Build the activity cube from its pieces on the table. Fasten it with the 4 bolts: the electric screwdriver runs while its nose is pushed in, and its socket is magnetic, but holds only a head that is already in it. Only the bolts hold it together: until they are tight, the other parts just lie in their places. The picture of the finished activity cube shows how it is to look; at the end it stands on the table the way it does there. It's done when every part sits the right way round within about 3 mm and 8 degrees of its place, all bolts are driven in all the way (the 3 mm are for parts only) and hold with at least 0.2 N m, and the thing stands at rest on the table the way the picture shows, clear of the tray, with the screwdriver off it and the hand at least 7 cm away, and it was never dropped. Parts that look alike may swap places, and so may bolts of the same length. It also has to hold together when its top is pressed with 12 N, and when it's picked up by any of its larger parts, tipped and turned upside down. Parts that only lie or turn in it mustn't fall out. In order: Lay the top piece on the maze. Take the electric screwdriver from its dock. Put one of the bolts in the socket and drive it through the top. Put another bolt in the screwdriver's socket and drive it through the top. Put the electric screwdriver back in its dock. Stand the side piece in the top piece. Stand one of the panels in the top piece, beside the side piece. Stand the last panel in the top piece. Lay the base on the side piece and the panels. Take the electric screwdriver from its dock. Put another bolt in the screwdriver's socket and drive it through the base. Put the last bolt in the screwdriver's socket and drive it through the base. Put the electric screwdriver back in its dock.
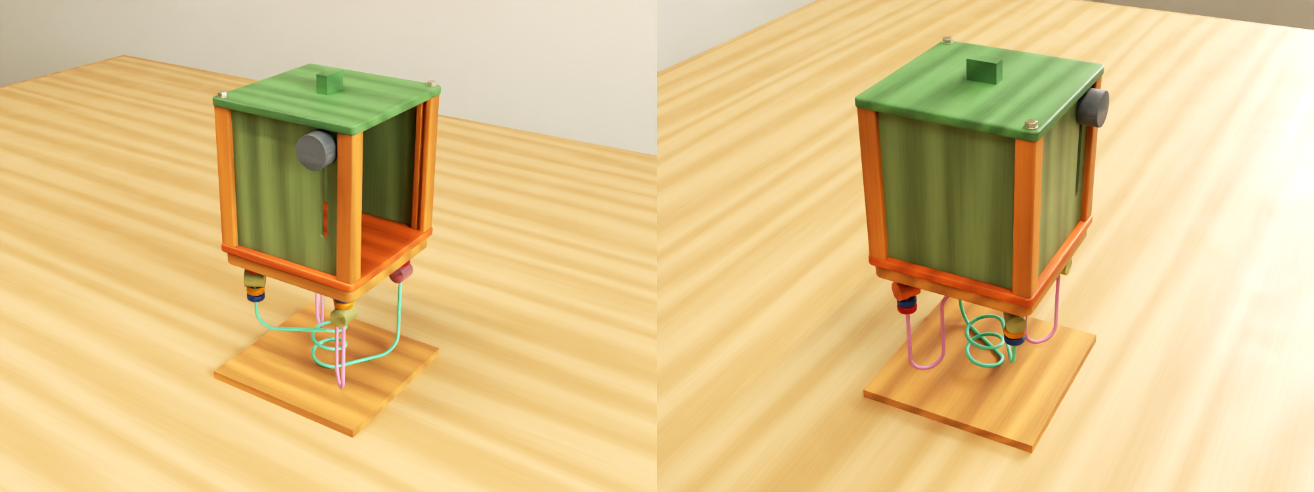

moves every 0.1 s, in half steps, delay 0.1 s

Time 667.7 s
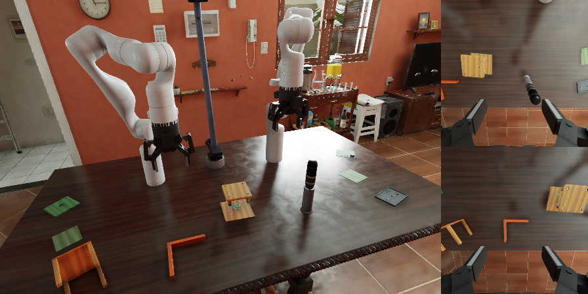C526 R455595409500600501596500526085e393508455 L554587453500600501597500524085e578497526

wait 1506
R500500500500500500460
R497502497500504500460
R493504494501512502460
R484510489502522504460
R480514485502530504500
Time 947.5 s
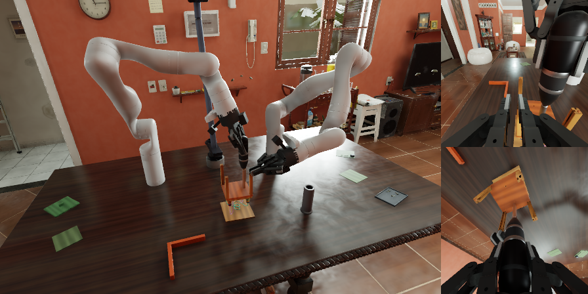C526 R513601444535593491525500597036e409517439 L521615432406524475474502597012e623533489

hold
hold
hold
hold
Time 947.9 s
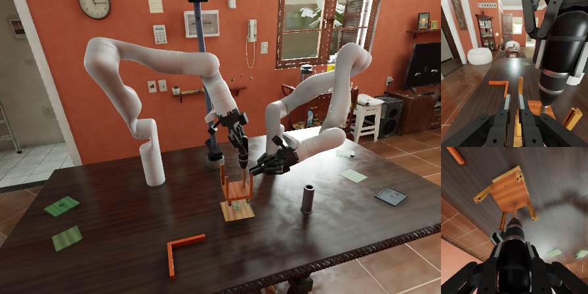C526 R513601444536593491525500597036e409517439 L521615432406524475474502597012e623533489

hold
hold
hold
hold
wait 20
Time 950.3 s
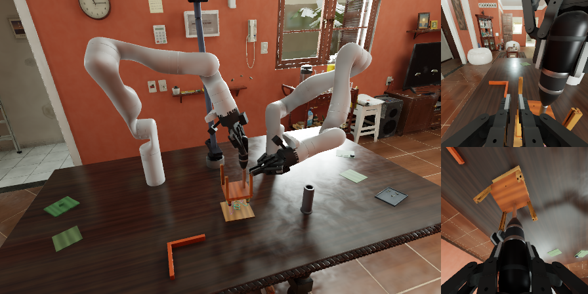C526 R513601444536593491525500597036e409517439 L521615432406524475474502597012e623533489

hold
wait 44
R497504499
R497490499
R497474499
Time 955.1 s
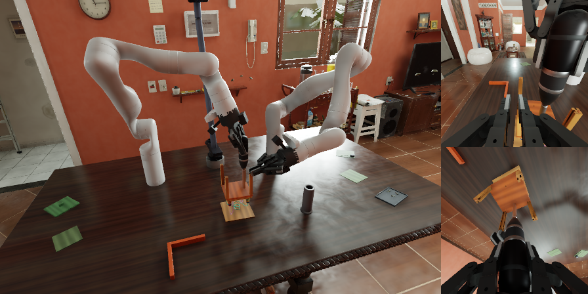C526 R513600444536593491525500597036e409517439 L521615432406524475474502597012e623533489

R497456499
R500438500
R498436501
R498440501 L507506501
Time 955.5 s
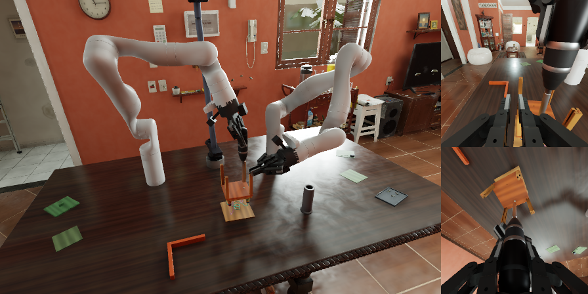C526 R513591444535593491525500597036e407516441 L521615432406524475474502597012e623533489

R501438502 L518498505
R503436501 L532488508
R502436499502500499500 L547476512
R503436497504502498500e504496505 L562474512499500494497
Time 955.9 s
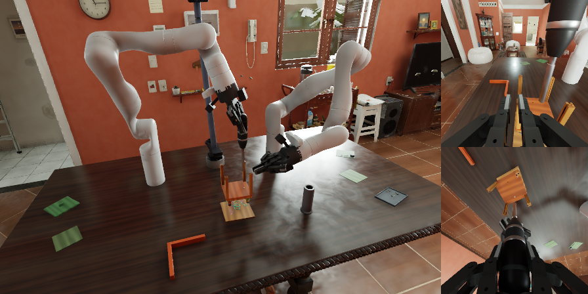C526 R513578444535593491525500597036e407513444 L525614434407525474474502597012e623531492

R506436489507510495500 L580492513501502487500
R512440482512518493500 L591510513503502481500
R517458469517526488500 L599524512503502477500
R521474458523534483500 L601530511503504472500
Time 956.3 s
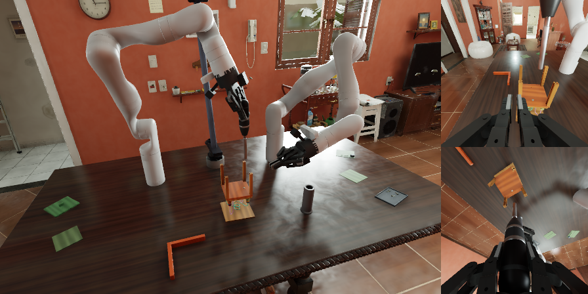C526 R514566442539592493533493594036e408512446 L542613436410535475475504597008e623524501

R524482450526538480500 L602532510503504472500
R526478449528538479500 L602530510503504472500
R525478452529538481500 L603532512503504472500
R524480455528536484500 L604530514505504472500
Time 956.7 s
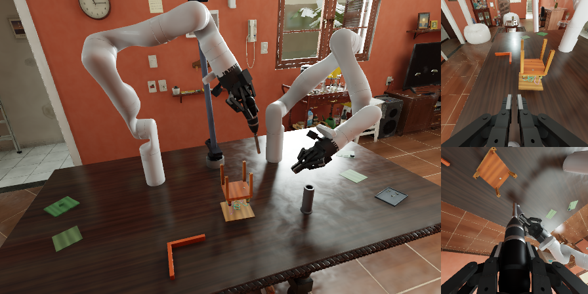C526 R519562432550587499555470578036e406515442 L563620439418552478478507597008e621520507

R523484462524530485500 L602530514505504472500
R518486470519524488500 L601530513503504472500
R509490476514516492500 L603530512503504472500e490494498
R504490485508510494500 L606528513505504472500
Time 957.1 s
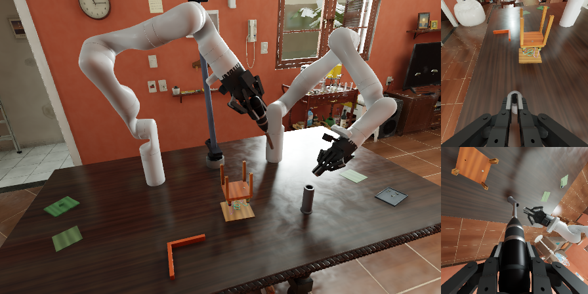C526 R523560425558582501565453559036e405517439 L584626441429567481482509598008e621518509

R502496495 L602528514505504472500
L602530514505504472500
L600530513505504472500
L597528512505506472500
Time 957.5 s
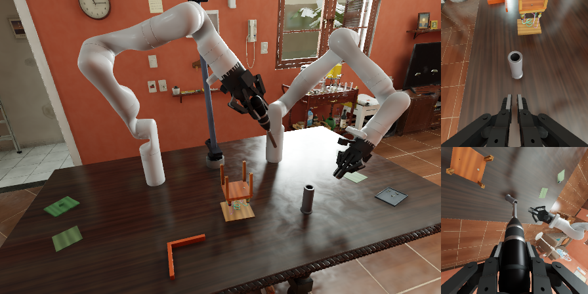C526 R524559423559581502566450556036e405517439 L605633444443581485486509599008e620518508

R500498500 L597532512505506472500
L599534512505504472500
R500498500502500499500 L601532511506504473500
L601530511506506473500
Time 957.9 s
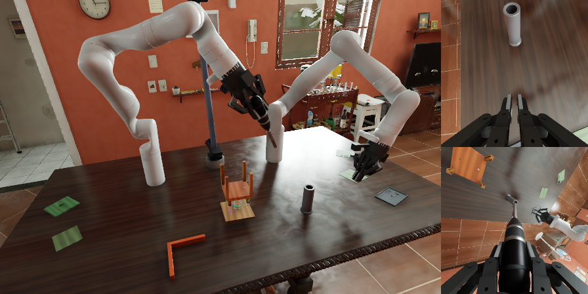C526 R524559423559581502566450556036e405517439 L626640447459591489491508599008e621520506

L602530510506506473500
L601530513505504472500e503516477
L602528514505504472500
L602528514508506473500
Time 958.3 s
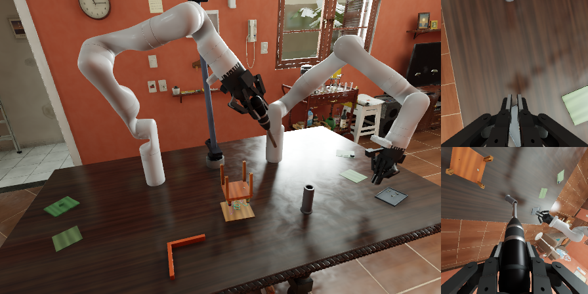C526 R524559423559581502566450556036e405518439 L647646449477597494496505600008e623524502

L600530515508506473500
L594530511506504473500
L576538510504504479500
L553542505504504485500
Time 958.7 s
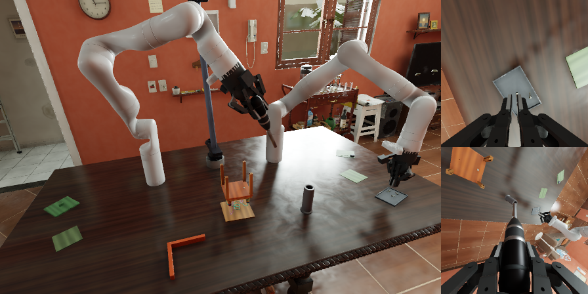C526 R524559423559581502566450556036e405518439 L668653452494600499500501600008e626528498

L525542502
L506532499500500496500
L498518501
hold
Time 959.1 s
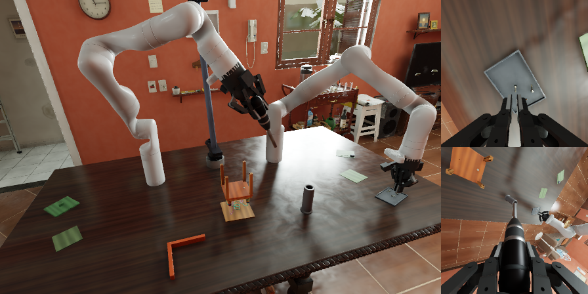C526 R524559423559581502566450556036e405518439 L673660453499600501501499600008e628533495

hold
hold
hold
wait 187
L503508501
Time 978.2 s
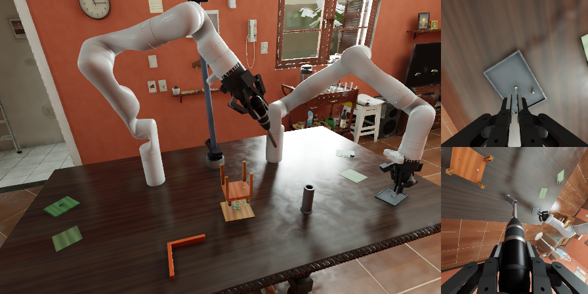C526 R524559423559581502566450556036e405518439 L673660453500600500501500600008e628533495

L503518503
L502526506
L499526503
L498520501
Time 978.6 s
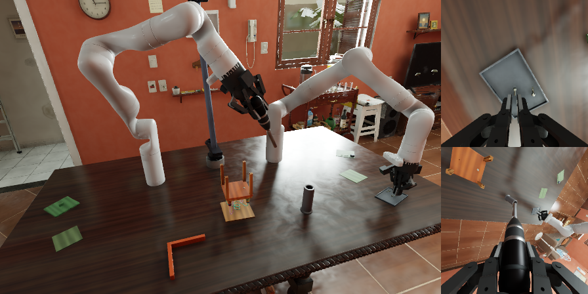C526 R524559423559581502566450556036e405518439 L673664453499600501501499600008e629534494

L500516500
L500508500
hold
L500504500500500500495
hold
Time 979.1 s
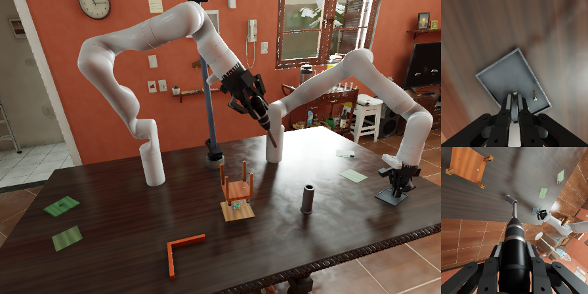C526 R524559423559581502566450556036e405518439 L673667453500600500501500600008e630536494

hold
L498504501500500500495
L498498501
hold
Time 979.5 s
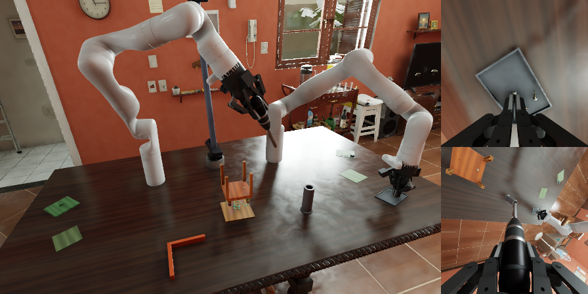C526 R524559423559581502566450556036e405518439 L673667453500600500501500600002e630536494

L500504500
hold
hold
hold
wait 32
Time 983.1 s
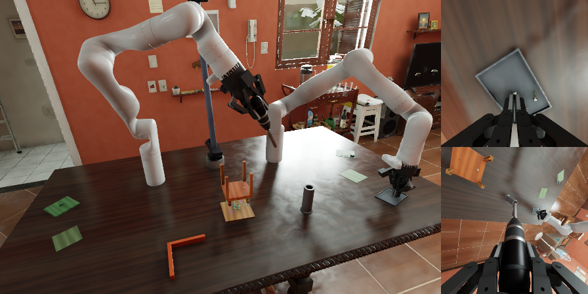C526 R524559423559581502566450556036e405518439 L673667453500600500501500600002e630536494

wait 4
L500502500
L500488500
L500470500e488486503
L497446499498500501500
L488434497497498503500
L460436498495494509500
